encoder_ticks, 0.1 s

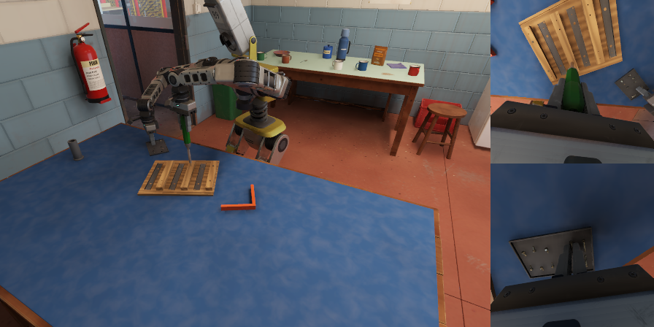R joints 61 64 -78 103 -105 79 56, 413 -318 17, 0 1 -100, -30 -96 -1, 5. L joints 116 17 -107 97 -66 79 84, 410 23 218, 1 1 -100, 17 -99 -1, 28. Torso joints 358. Base. Camera 977 959 734, -59 -60 -55, -71 70 -1
2743,2780,1162,3225,850,2949,2690,5,3370,2238,830,3153,1296,2947,3007,28,358,0,0,2048

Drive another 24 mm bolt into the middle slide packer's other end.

2744,2775,1163,3214,851,2948,2683,8,3368,2239,829,3153,1294,2945,3008,0,358,0,0,2048
